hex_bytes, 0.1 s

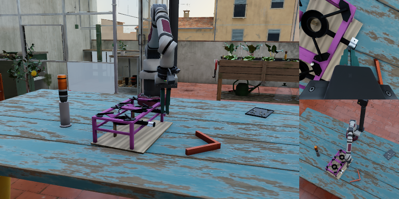R 61 274 942, 0 98 18, 100 0 4, 6. Camera 364, 0 24 97, 100 -1 0

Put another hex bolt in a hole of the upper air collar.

7FE80080D800800800FFF
